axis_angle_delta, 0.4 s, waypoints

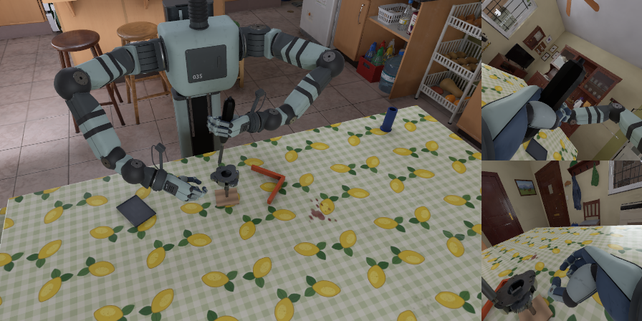R 521 -130 140, -24 85 -47, 96 27 0, 7, tips 14 25 91, 15 54 91, 5 36 62, -8 34 55. L 412 -68 295, -49 -86 15, -87 48 -10, 0, tips 12 -49 97, 18 -43 103, 4 -41 103, -11 -41 102. Base. Camera 1211 -265 882, -69 25 -68, 34 94 1

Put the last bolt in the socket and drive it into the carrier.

right position: 0.0 0.0 0.0; gripper: 0.8; thumb: 0.0 0.0 0.0; index: 0.0 -0.1 0.0; middle: 0.0 0.0 0.0; ring: 0.0 0.0 0.0
left position: 0.2 0.1 -0.4; rotation: 0.77 -0.63 -0.06 0.3; thumb: 1.3 -1.8 -1.3; index: -0.1 1.6 -0.8; middle: 0.1 0.4 -0.2; ring: 0.0 0.2 -0.1
base: 0.0 0.0 0.0
